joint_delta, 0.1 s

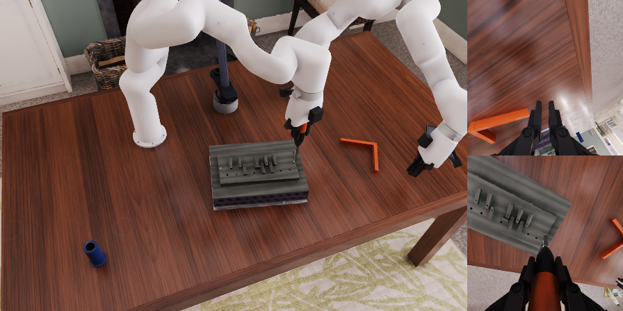R joints 44 17 5 92 -2 71 -142, 429 89 1007, 0 -1 -100, -21 98 -1, 29. L joints -23 30 -1 103 32 60 15, 587 462 840, 7 -47 -88, 85 -44 30, 10. Camera 1114 -387 1861, -60 23 -77, 35 94 1

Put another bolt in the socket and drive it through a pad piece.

R500500500499500501500471 L504505456493488487615500
